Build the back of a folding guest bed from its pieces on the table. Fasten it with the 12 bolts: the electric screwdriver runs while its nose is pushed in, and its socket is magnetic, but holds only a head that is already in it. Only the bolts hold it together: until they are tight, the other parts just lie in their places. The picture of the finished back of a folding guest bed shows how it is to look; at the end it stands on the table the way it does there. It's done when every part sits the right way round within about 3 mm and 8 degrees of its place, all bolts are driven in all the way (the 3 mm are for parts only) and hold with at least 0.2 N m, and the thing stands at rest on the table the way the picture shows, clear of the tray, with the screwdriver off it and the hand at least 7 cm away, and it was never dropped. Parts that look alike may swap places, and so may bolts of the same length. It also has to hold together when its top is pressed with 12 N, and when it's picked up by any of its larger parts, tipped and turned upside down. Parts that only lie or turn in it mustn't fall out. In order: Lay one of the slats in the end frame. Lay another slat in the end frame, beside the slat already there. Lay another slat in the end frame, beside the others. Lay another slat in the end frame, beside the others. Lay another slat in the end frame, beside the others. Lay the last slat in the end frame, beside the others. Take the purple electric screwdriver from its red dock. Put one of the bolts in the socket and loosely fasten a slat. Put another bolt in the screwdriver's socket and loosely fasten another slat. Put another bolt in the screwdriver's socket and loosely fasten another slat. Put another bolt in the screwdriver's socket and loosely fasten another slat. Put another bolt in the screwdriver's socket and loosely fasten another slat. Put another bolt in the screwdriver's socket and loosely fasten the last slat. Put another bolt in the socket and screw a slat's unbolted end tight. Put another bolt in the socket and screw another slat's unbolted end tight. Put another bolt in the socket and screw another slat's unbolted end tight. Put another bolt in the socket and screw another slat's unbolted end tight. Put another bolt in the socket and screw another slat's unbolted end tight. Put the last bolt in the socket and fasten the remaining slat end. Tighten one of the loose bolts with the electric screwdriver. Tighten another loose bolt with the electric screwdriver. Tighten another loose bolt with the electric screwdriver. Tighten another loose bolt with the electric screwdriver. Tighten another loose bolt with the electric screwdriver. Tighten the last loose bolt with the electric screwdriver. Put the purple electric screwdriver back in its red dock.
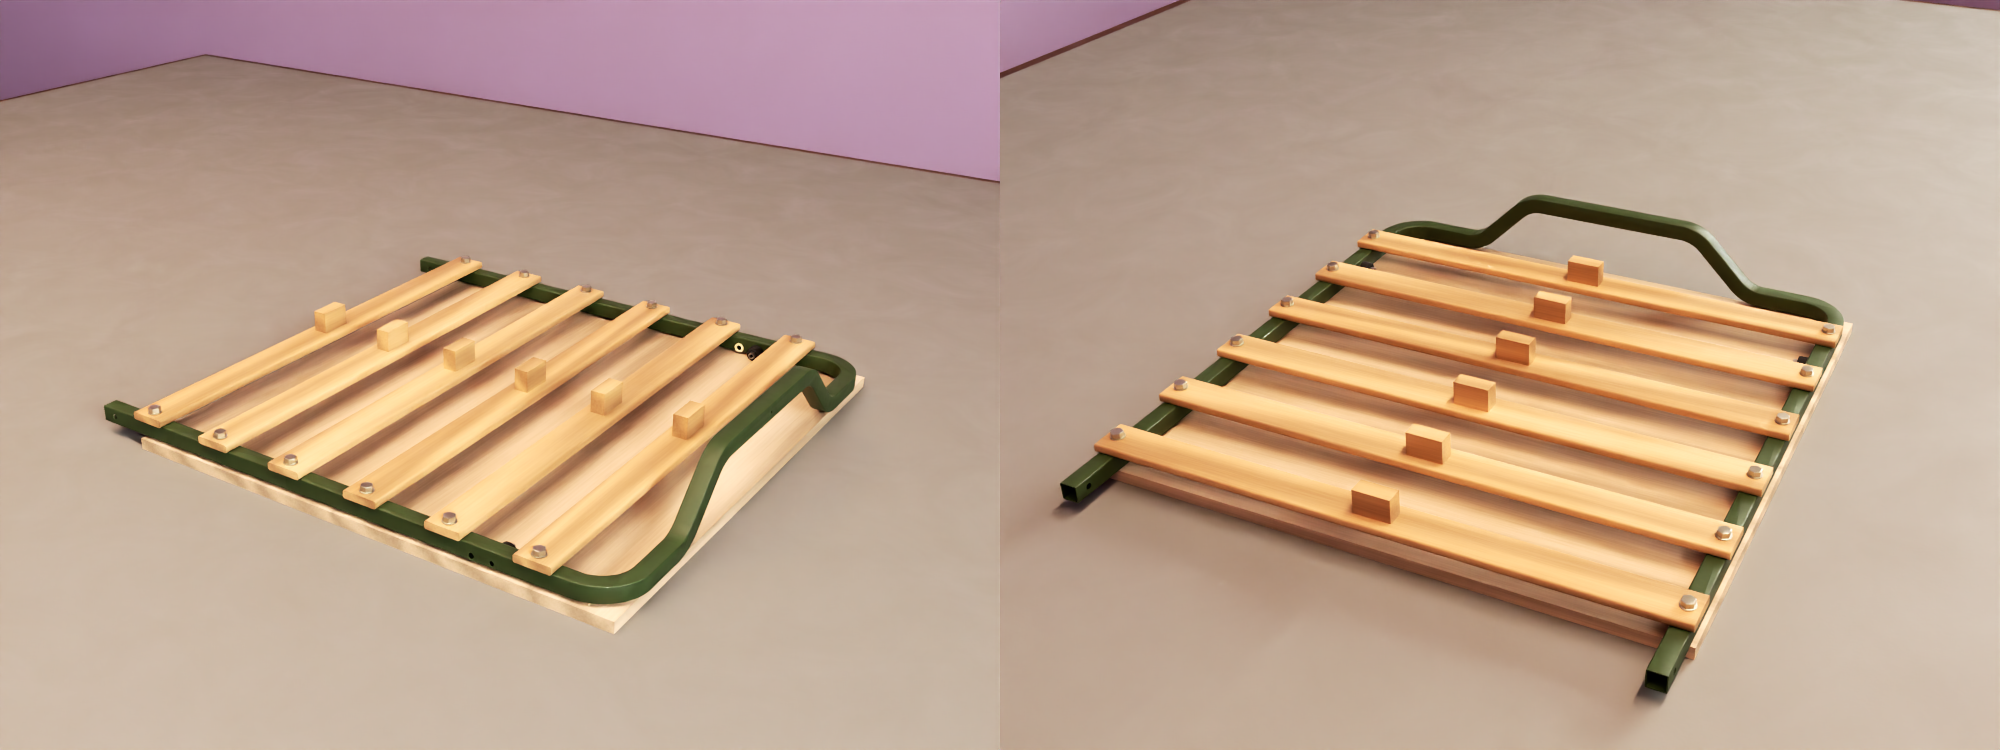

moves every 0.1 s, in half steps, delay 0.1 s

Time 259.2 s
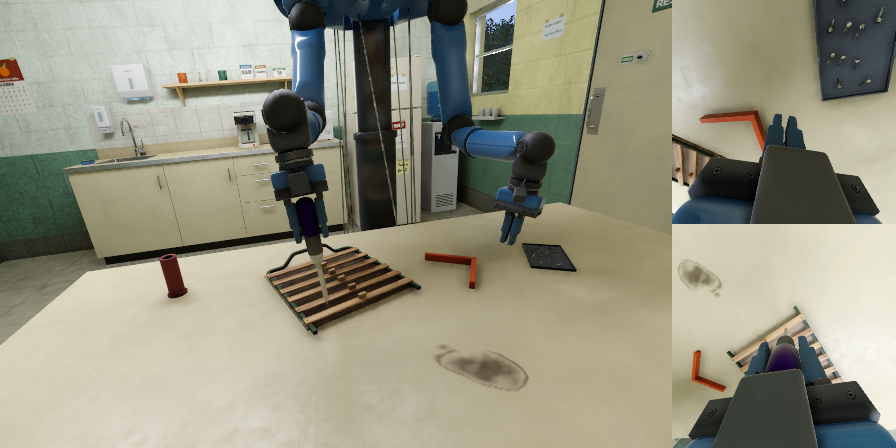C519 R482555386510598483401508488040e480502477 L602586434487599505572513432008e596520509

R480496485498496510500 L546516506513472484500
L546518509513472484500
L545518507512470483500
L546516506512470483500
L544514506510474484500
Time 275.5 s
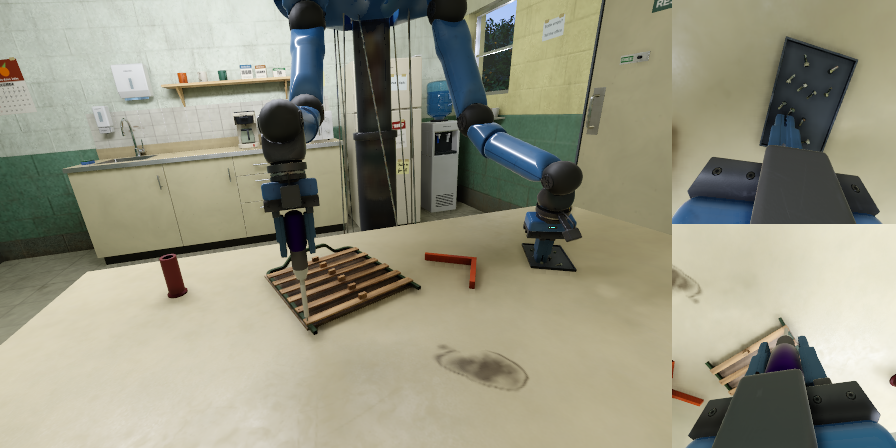C519 R477559382503598481401500485040e480499473 L624601435508597524596499472002e602514493

hold
R499496498
hold
R503498500
hold
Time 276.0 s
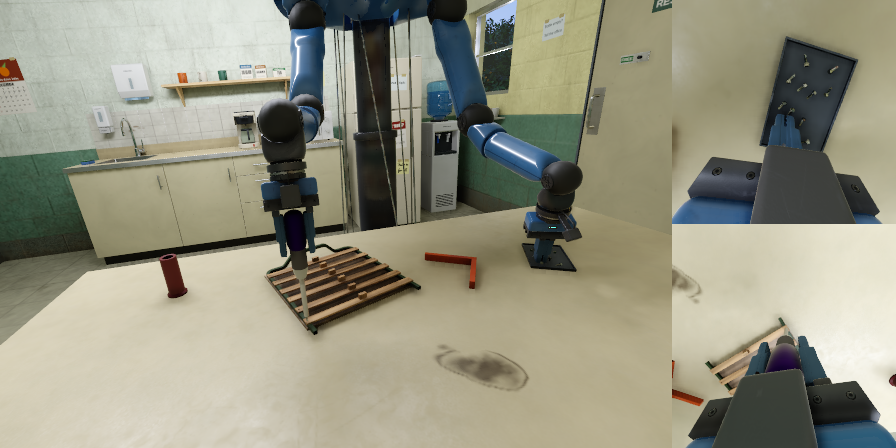C519 R477559382503598481401500485040e480499473 L624601435508597524596499472002e602514493

R497498503
R497498500
R505498496
R504498499
R501498504
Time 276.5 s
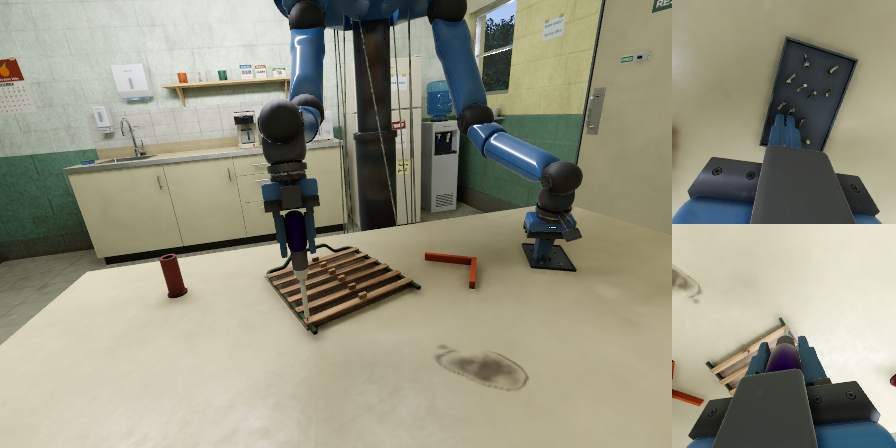C519 R477559382503598481401500485040e480499473 L624601435508597524596499472002e602514493

hold
R500498500
R500498497
hold
hold
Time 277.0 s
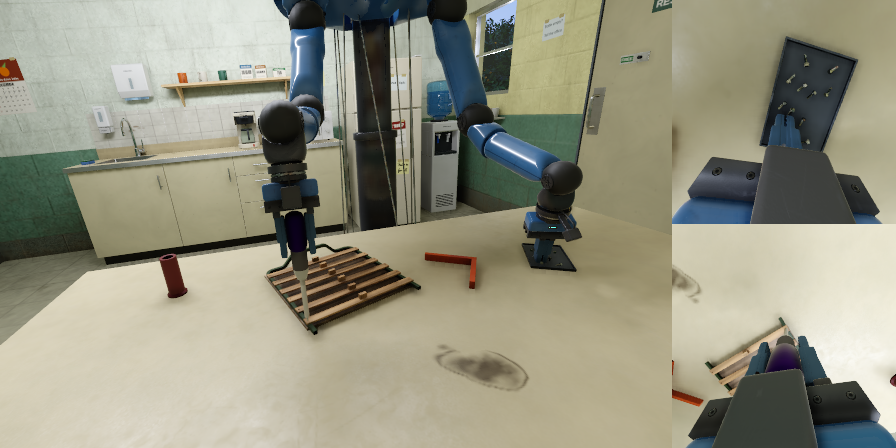C519 R477560382503598481401500485040e480499473 L624601435508597524596499472002e602514493

hold
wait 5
R502500499
R503502497
R502502499
R500502500
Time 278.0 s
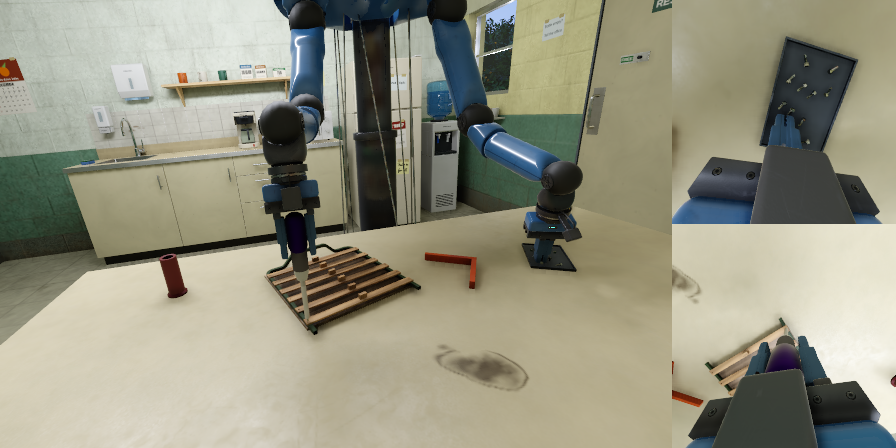C519 R478560382503598481401500485040e480499473 L624601435508597524596499472002e602514493

hold
hold
hold
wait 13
R500500500
R502496499
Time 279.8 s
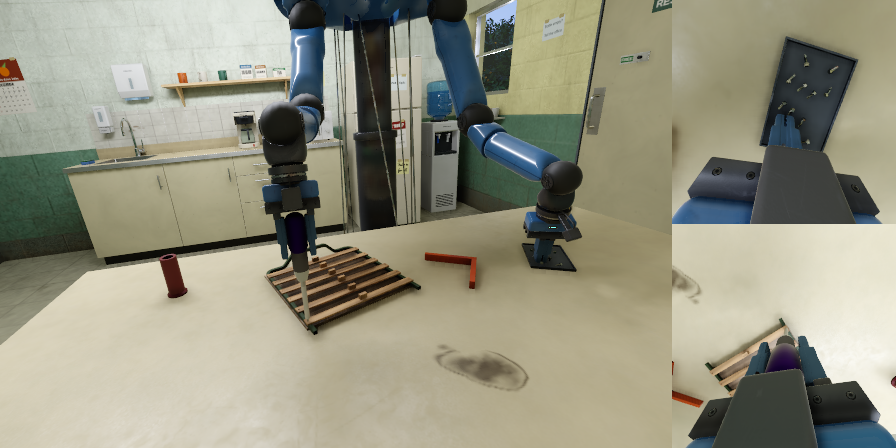C519 R477560382503598481401500485040e480499473 L624601435507597524596499472002e602514493

hold
R502494499
hold
hold
hold
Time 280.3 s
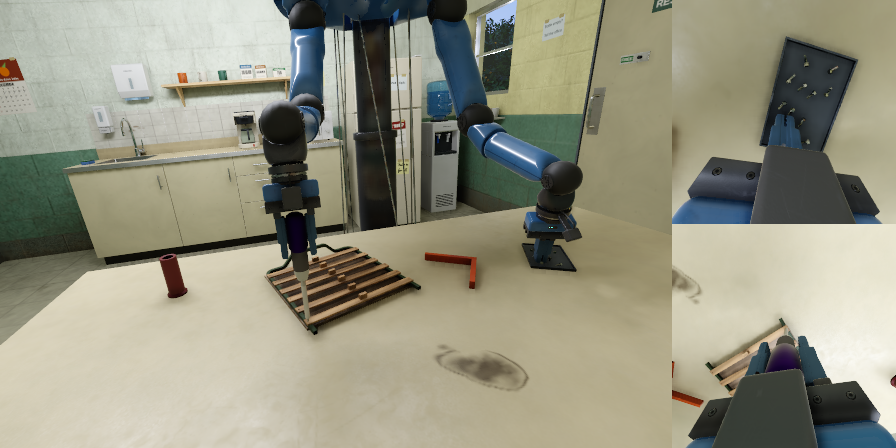C519 R478560382503598481401500485040e480499473 L624601435508597524596499472002e602514493

hold
hold
R500498500
R500500503
R500502503
R500502503
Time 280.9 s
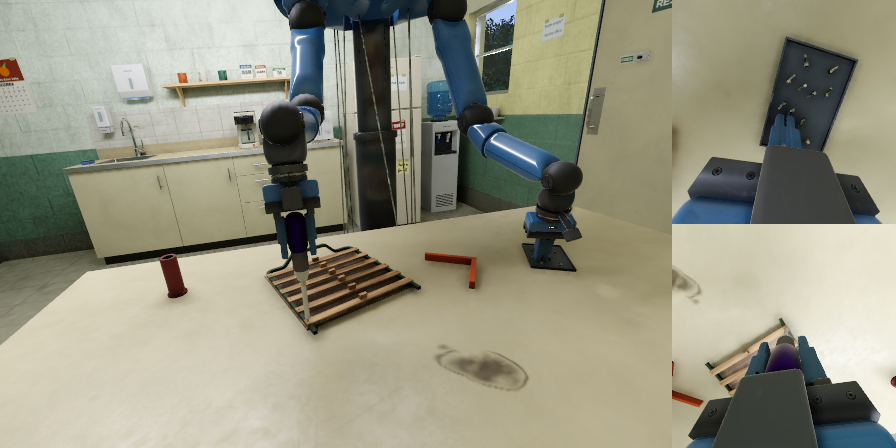C519 R478560382503598481401500485040e480499473 L624601435508597524596499472002e602514493

R500500500
hold
hold
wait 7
R500500503
R498498504
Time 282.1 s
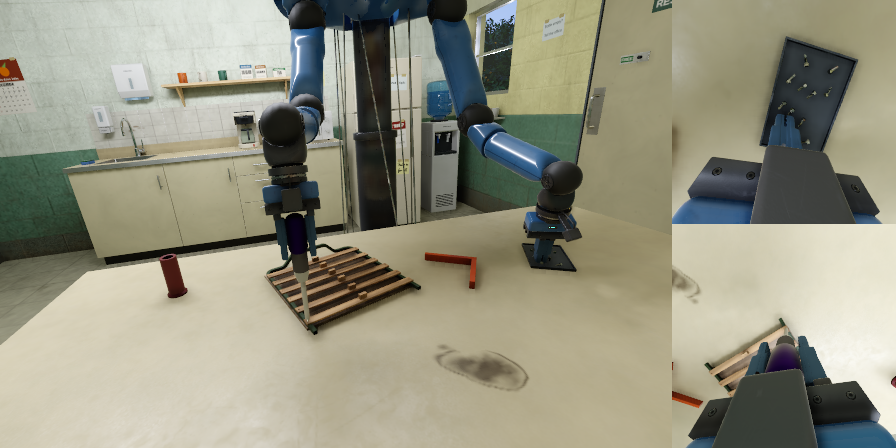C519 R477561382503598481401500485040e480499473 L624601435508597524596499472002e602514493

R499498506
hold
R501498502
hold
hold
R502498499
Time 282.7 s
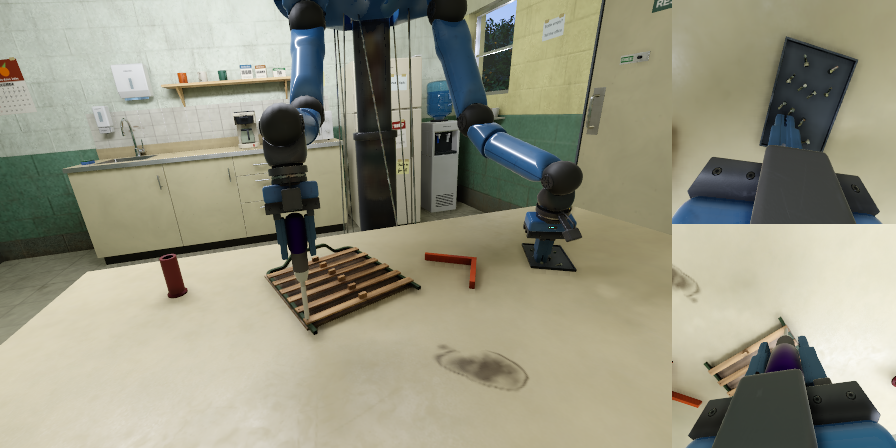C519 R477561383503598481401500485040e480500474 L624601435508597524596499472002e602514493

hold
hold
hold
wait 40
R500500500 L500498503
R500502500 L497480503500502500500
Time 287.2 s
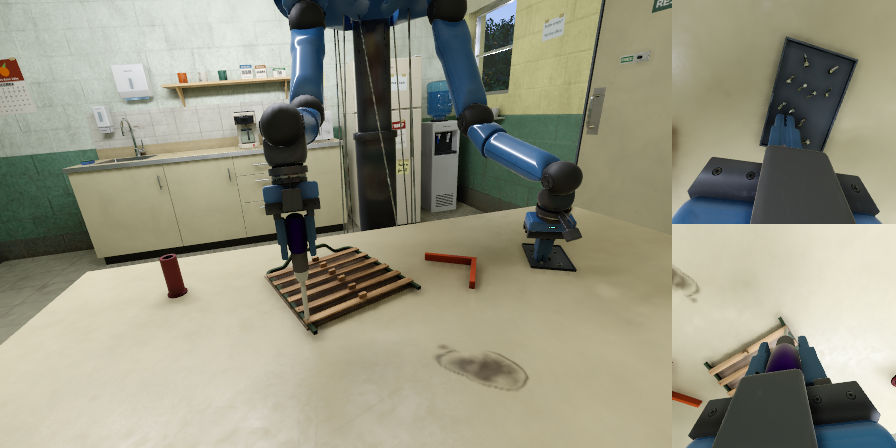C519 R477561382503598481401500485040e480499474 L624601435508597524596499472002e602514493

R500506500 L492464499498508501500
R500508500 L475466498495518507500
R500510500 L461476496493526511500
R500510500 L455480496493530514500
R500510500 L454480494491532515500
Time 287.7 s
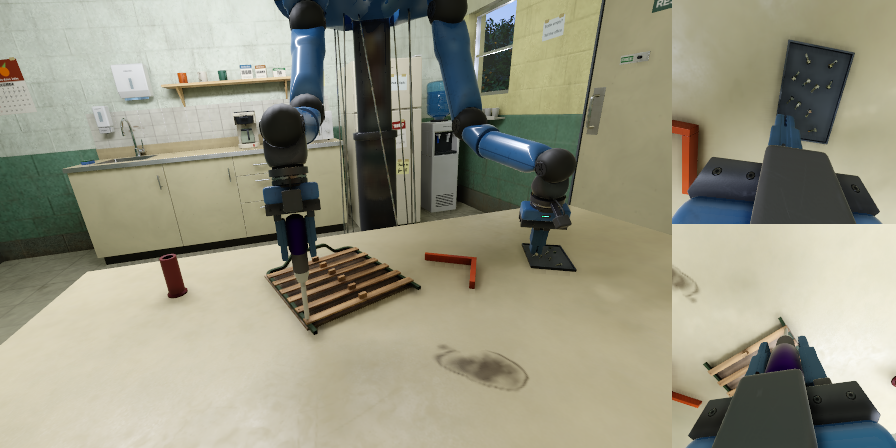C519 R477561382503598482401500485040e480499473 L619594435506598520592502460002e599517499

R500510500 L452480495491532515500
R500510500 L452478495490532513500
R500510500 L452480495490532513500
L451484497493532514500
L449488495493532514500
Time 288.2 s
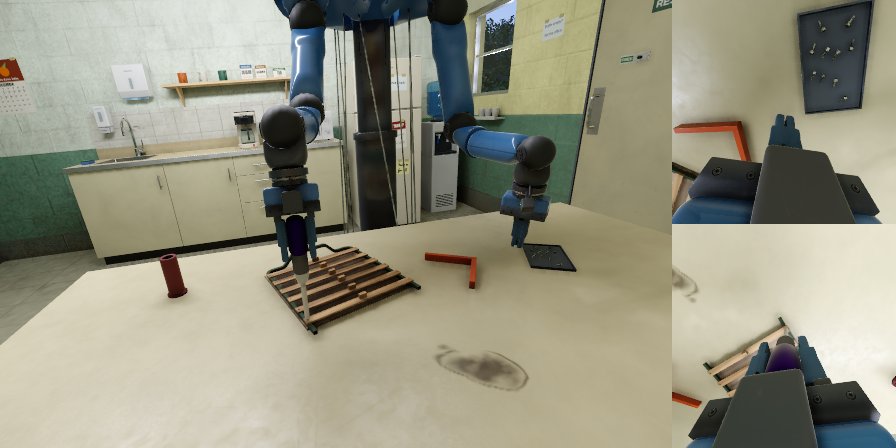C519 R477562382503598482401500485040e480499473 L606588434499600510574508434002e595519506

L448492494491530515500
L451494494490530513500
L451496494490532513500
L451500497491532515500
L451504497491532515500
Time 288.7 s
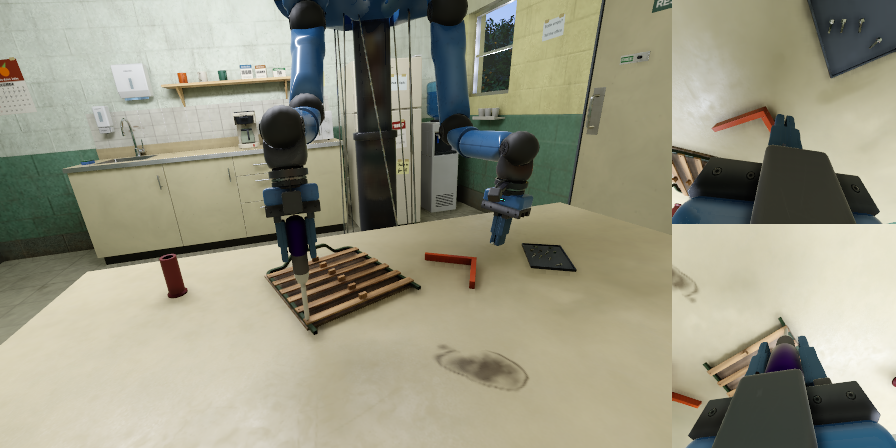C519 R477562382503598482401500485040e480499473 L592585432488599503550509414002e593520509

L451506497490532513500
L451506497490532513500
L451506497490532513500
L452506495490530513500
R500504500 L453506497493528514500
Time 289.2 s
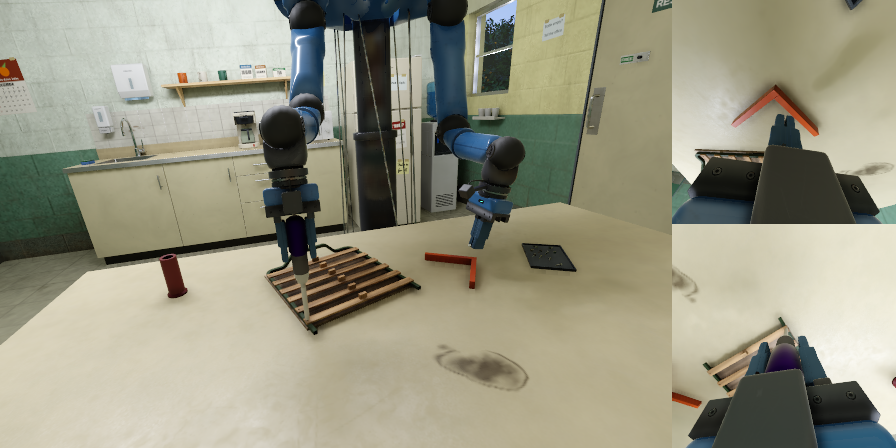C519 R477562382503598482401500485040e480499473 L579587431477597499520504402002e592521510

R500500500 L459504497493526511500
R500500500 L470502499494520508500
R500498500 L480500498497512505500
hold
hold
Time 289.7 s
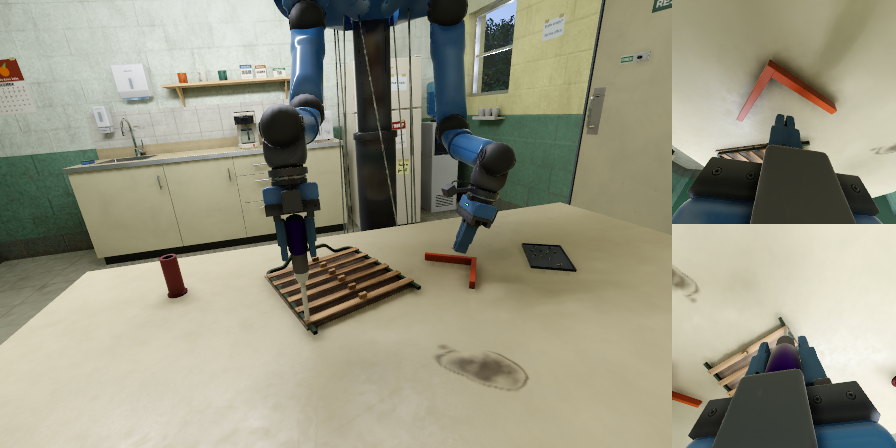C519 R477561382503598482401500485040e480499473 L569588430468595500499499400002e591520509

L501500502500500500500
hold
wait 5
R501500502
hold
R508500504497500505500
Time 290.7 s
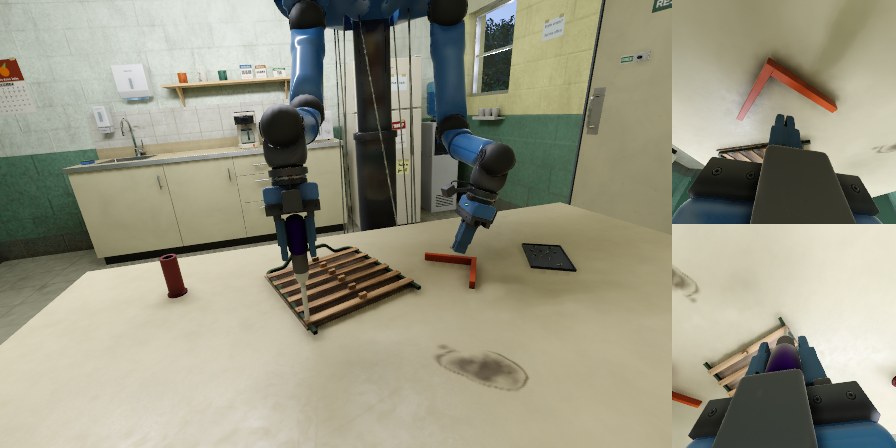C519 R477561382503598482401500485040e480499473 L569588430468595500498499400002e591520509

R514500507495500509500
R516500510492500512500
R520500512490500516500
R526502512488500520500
R528504516488500523500
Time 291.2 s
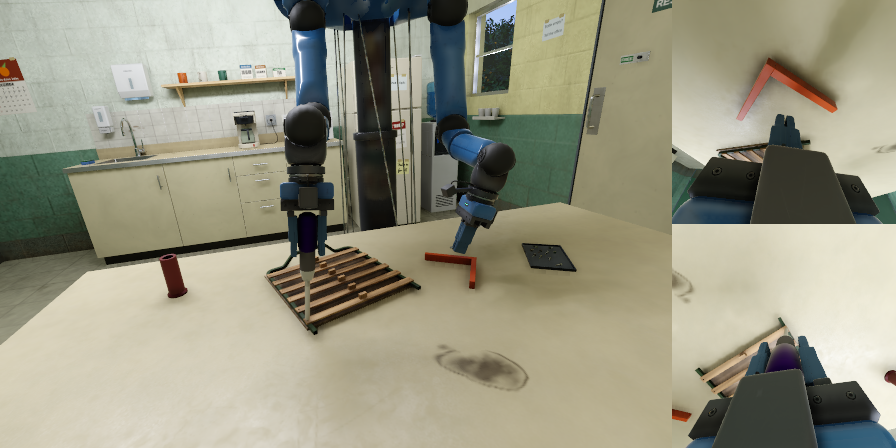C519 R482561385491596475402487485040e484504479 L569588430468595500498499400002e591520509

R530506517486500524500
R530508517486500524500
R528508516488498523500
R521508513490498519500
R512502508495500509500
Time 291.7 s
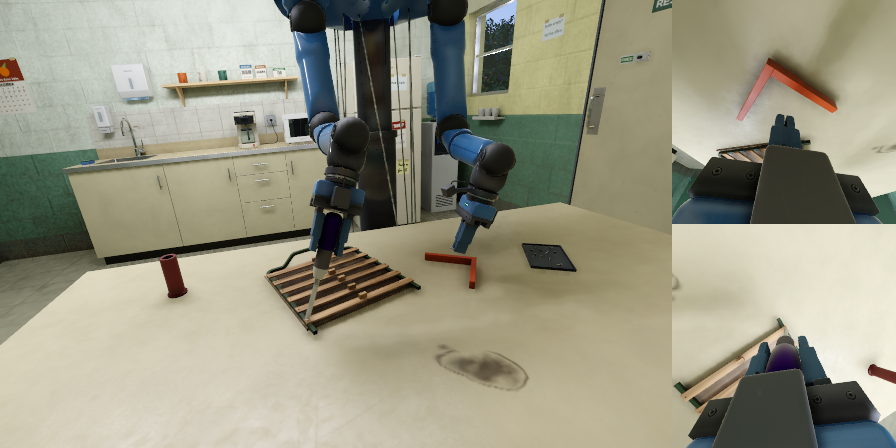C519 R489564389469587462408463488040e491511490 L569588430468595500498499400002e591520509

R505498503
R501494502
R501492502
R504486502
R510482502
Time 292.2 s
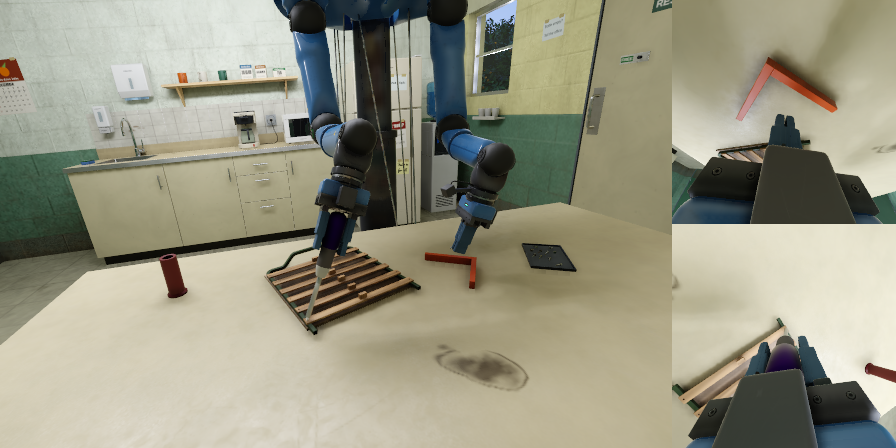C519 R490563390467586461409461489040e493512492 L569588430468595500498499400002e591520509

R511480501
R508480501
R504486499
hold
hold
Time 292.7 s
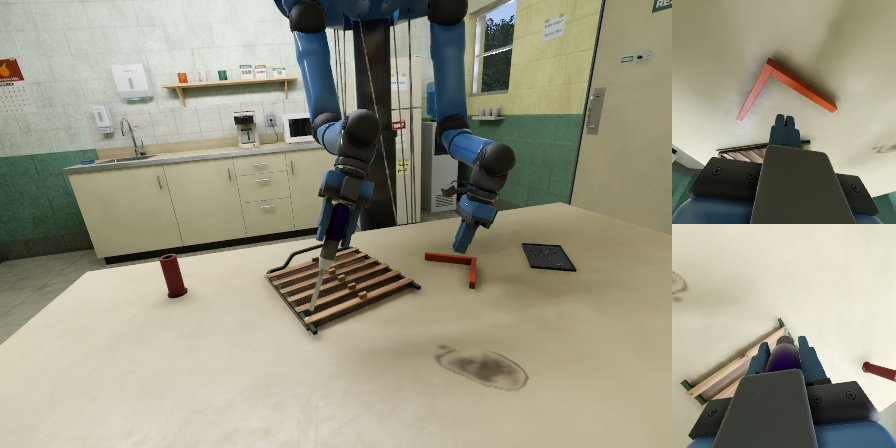C519 R492559390467586461409461489040e493512491 L569588430468595500498499400002e591520509

hold
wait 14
R505494506499498496500
R516492513500496490500
R528488524500494482500
R541482534502490475500
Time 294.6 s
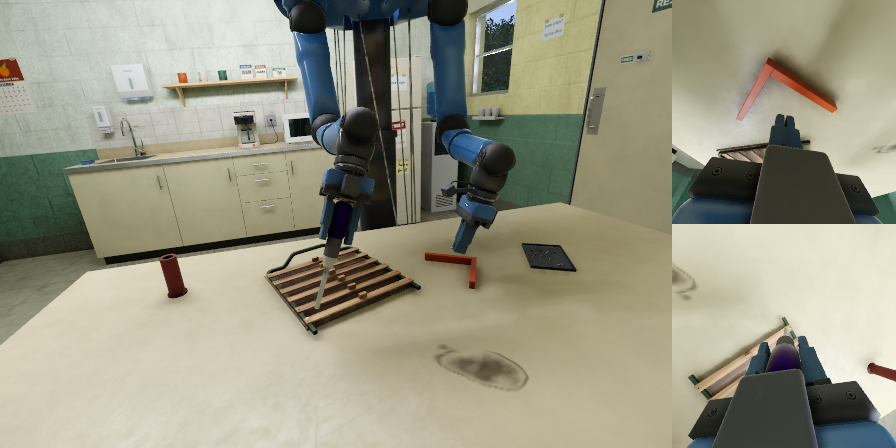C519 R495559392473588461407466487040e493512493 L569588430468595500498499400002e591520509

R546480540503486469500
R547480541503486466500
R547482539503486466500
R549484537502486467500
R549488540503486466500
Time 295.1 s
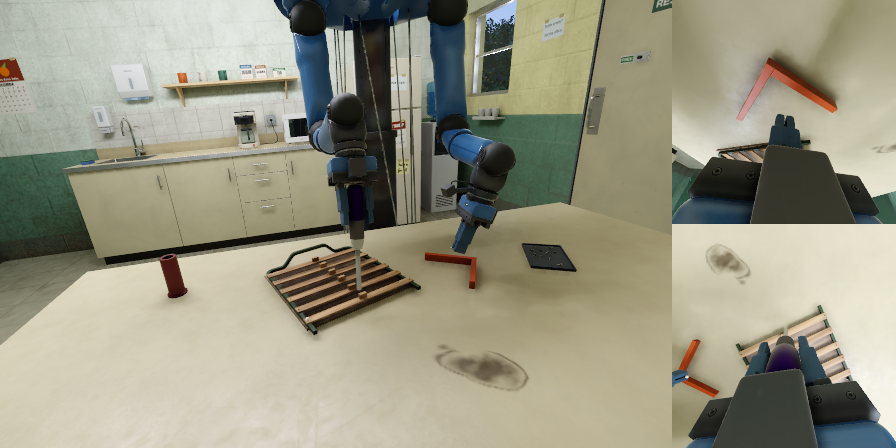C519 R507554402505592462404495474040e490517501 L569588430468595500498499400002e591520509

R547492541503486466500
R547494541502488465500
R550496542502486465500
R548498543503486466500
R546500543503486466500
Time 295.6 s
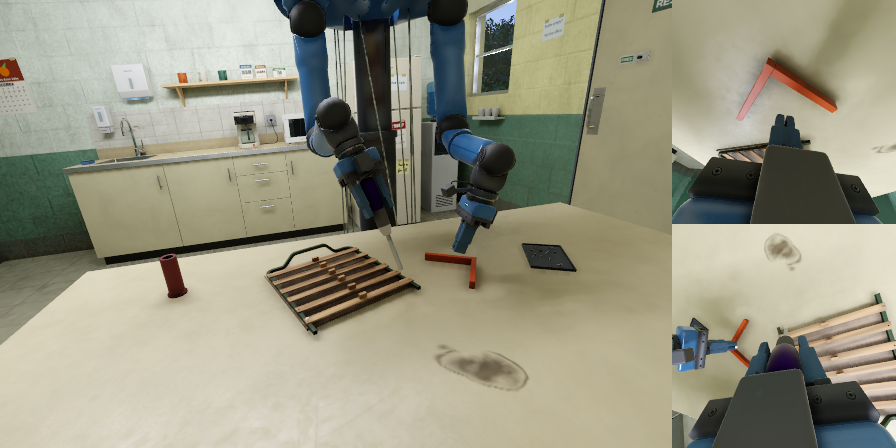C519 R521552414539586468411526462040e487520510 L569588430468595500498499400002e591520509

R546504543503486466500
R546510543503486466500
R543510540502488467500
R539508538501490470500
R531504531501490476500
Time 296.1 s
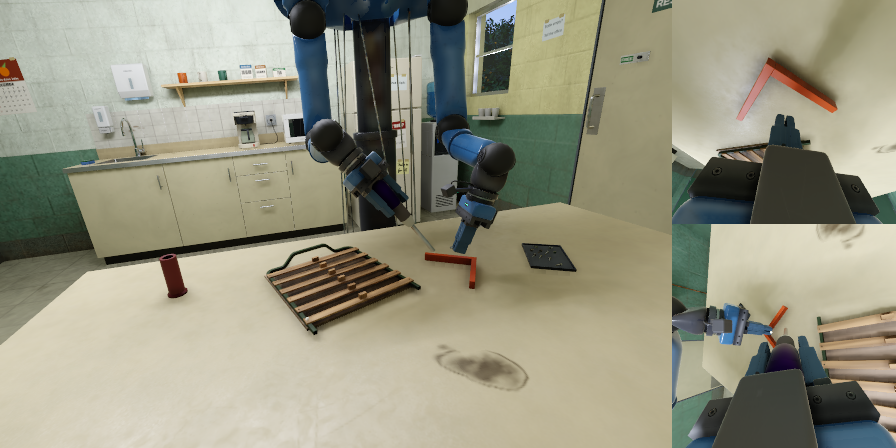C519 R533555425567570477429553454040e485522518 L569588430468595500498499400002e591520509

R522500523502492483500
R511498514501496489500
hold
hold
R500498500
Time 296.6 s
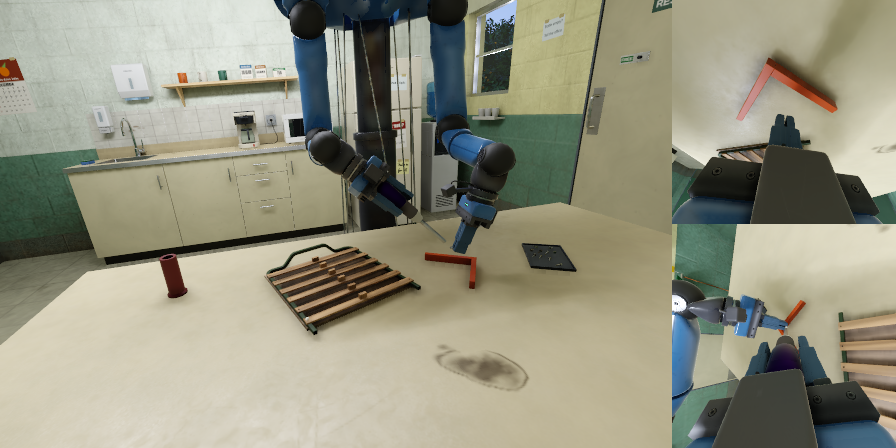C519 R537555430576562481438561451040e485522521 L569588430468595500498499400002e591520509

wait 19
L498498501
L497494503
L493490504
L490488503
L490488503
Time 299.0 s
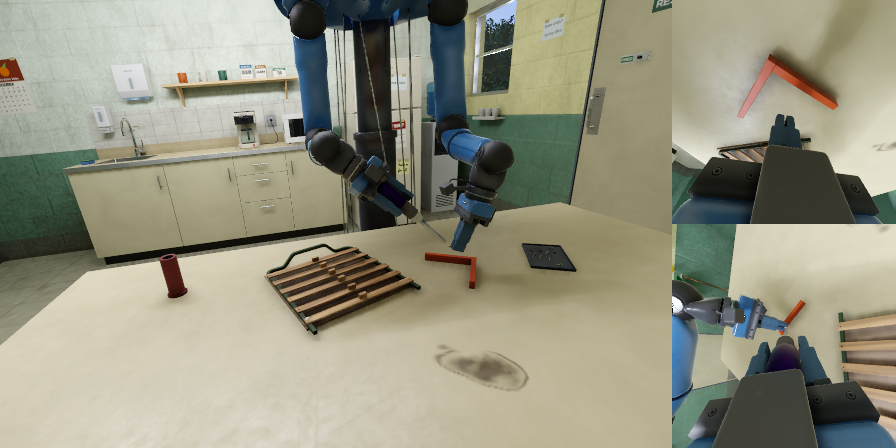C519 R537555430576563481438561451040e485522521 L568586431468595500498499400002e590521509

L491490502
L494490499
L497492500
L497496500
L497498500
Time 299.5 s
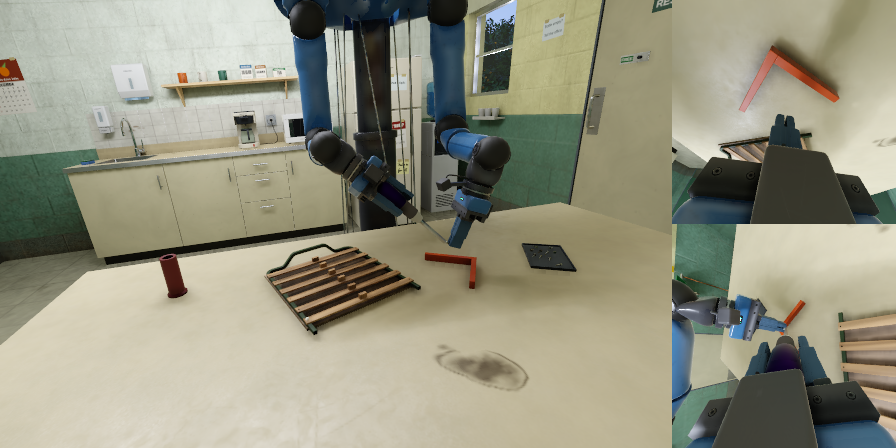C519 R537555430576563481438561451040e485522521 L566584431468595500498499400002e590521510

hold
L498496501
hold
L497498503
hold
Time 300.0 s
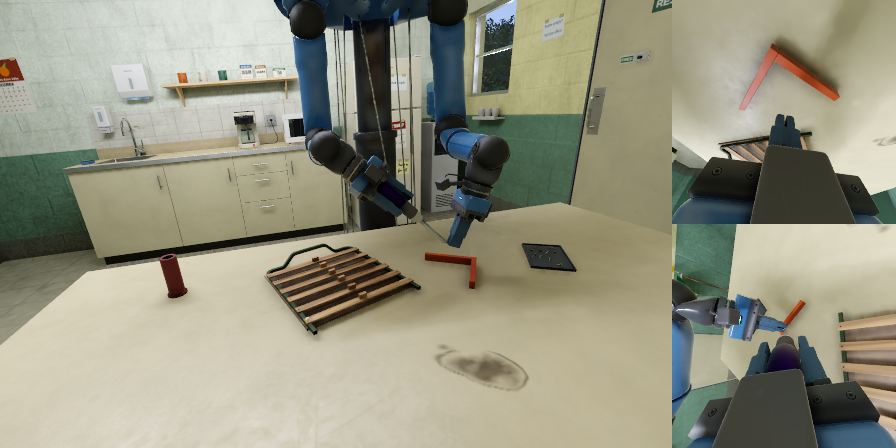C519 R537555430576563481438561451040e485522521 L566584431468595500498499400002e590521510

L500496500
L502494499
L499496498
hold
L497500500
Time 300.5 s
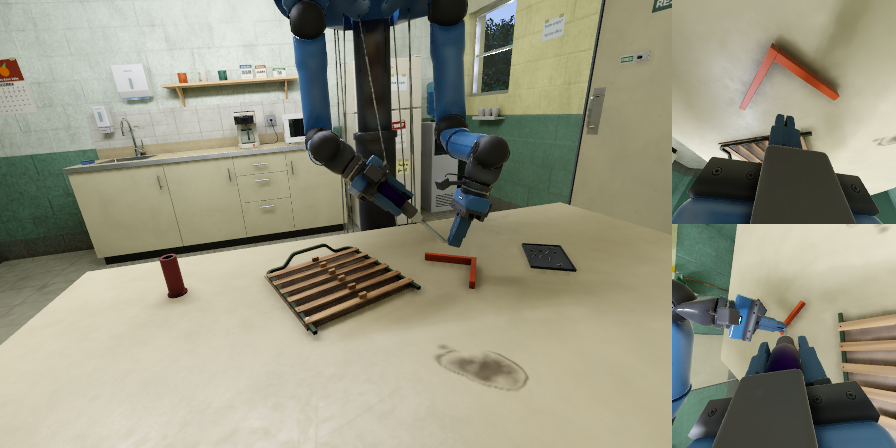C519 R537555430576562481438561451040e485522521 L566584431468595500498499400002e590521510

hold
L498498501
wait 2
R501498502503502500500 L497498500
R502500499513512500500
R502502499523522497500
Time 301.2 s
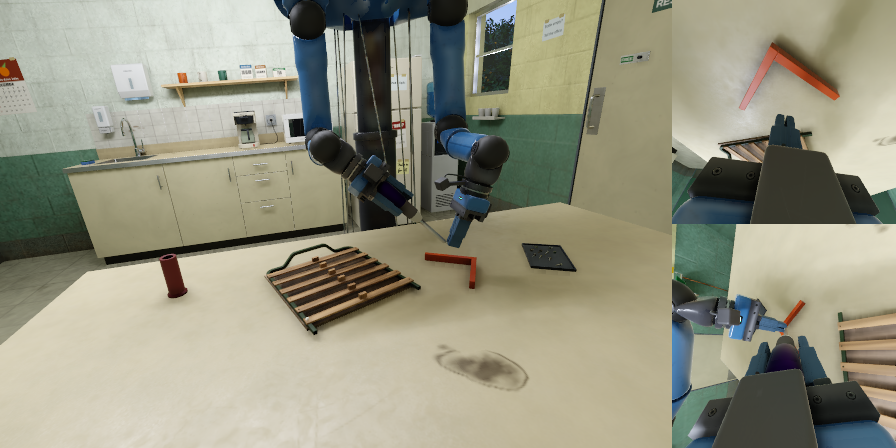C519 R536555430575563481437561452040e485522521 L565584430468595500498499400002e590521510

R502500499526526497500 L498496501
R501500502527528498500 L497496503
R501502502527528498500
R501502502529528497500
R500502500529528497500
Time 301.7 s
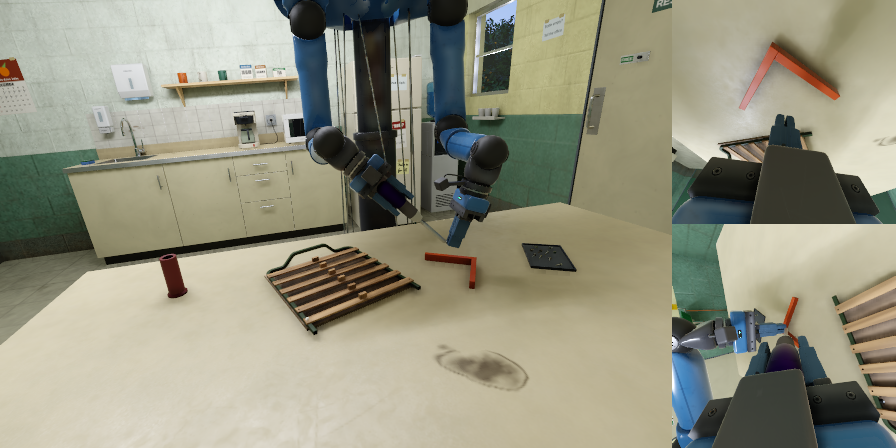C519 R536555429571567479430569484040e485522521 L565584431469595500498499400001e590521510

R501502502527528498500
R501502502527528498500
R501502502528528500500
R501500502528526500500
R501500502527528498500
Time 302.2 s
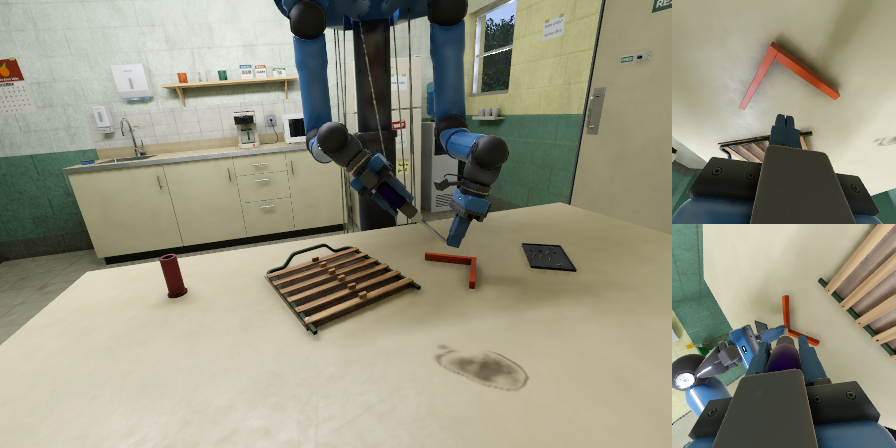C519 R536556429566572479431569521040e486522521 L565584431468595500498499400001e590521510

R501502502529528497500
R501502502522522498500
R503500500502502499500
R503498500484484500500
R503498500480480501500
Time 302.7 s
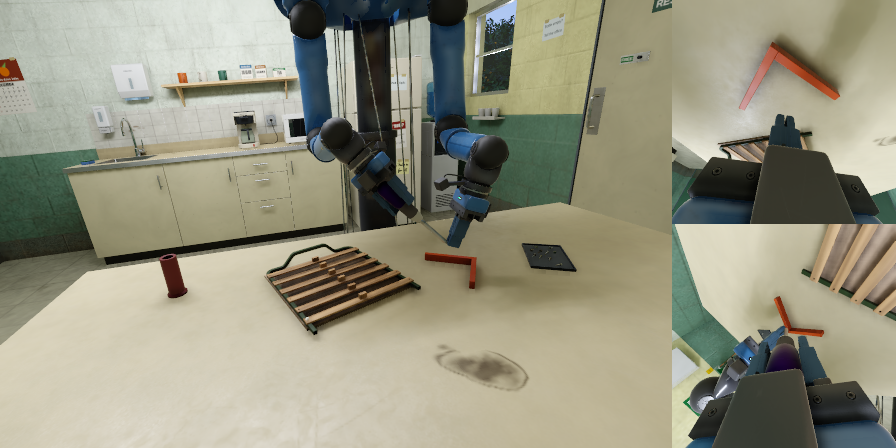C519 R536556429563576481437563545040e486522519 L565584431469595500498499400002e590521510

R503500500484484500500
hold
R503500500497498500500 L499496498
hold
hold
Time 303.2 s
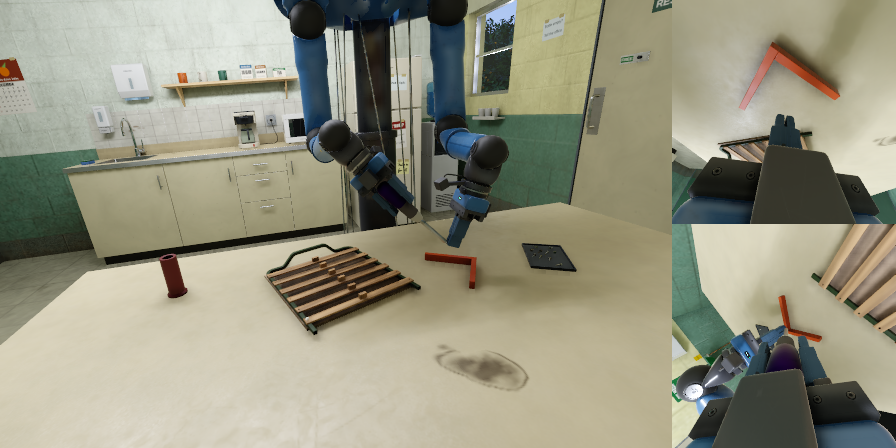C519 R536556429565574480433567530040e486522520 L565584430469595500498499400002e590521510

R501500502
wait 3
L498498501
L500498500
L503500500
L503498500
L502498499
L499498498
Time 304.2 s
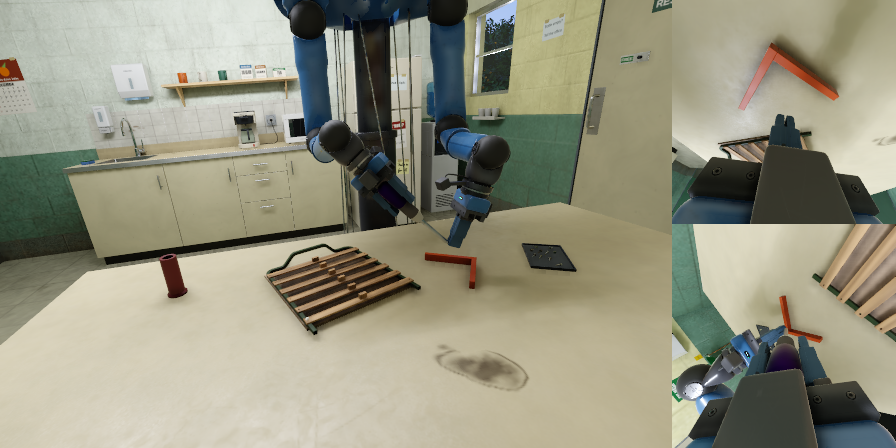C519 R536556429565573480433568530040e486522520 L566584430468595500498499400002e590521509

L496500501
L498500504
L501496504
hold
L502496499
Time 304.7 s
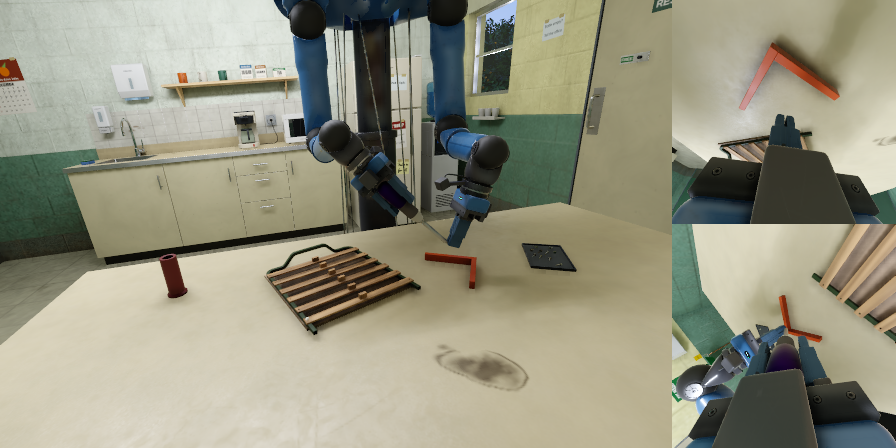C519 R536556429565573480433568530040e486522520 L565584431468595500498499400002e590521510

L500498497
L497500500
L497500503
L498498504
L500496503
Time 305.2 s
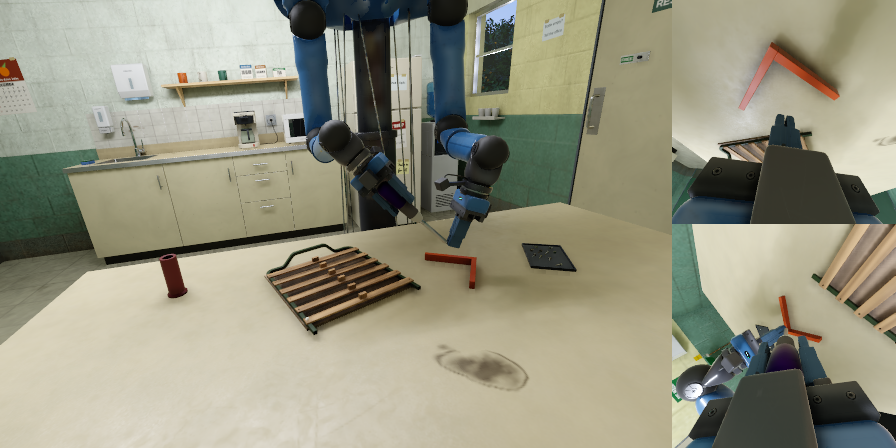C519 R536556429565574480433568530040e486522520 L565584430468595500498499400002e590521510

L500496500
hold
L499498498
hold
R501500502500498500500 L498498501
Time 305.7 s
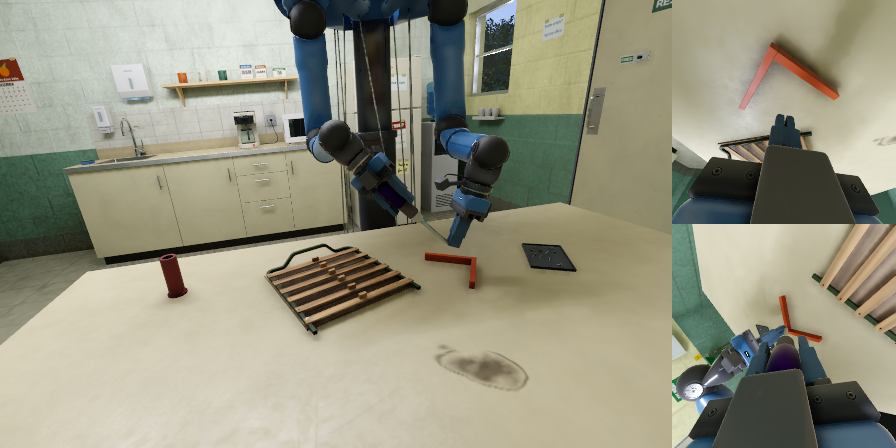C519 R536556429565573480433568530040e486522520 L565584430468595500498499400002e590521510

R501498502490490500500
R501498502478478502500
R503498500473472502500
R503498500473472502500 L498498501
R503498500473474502500
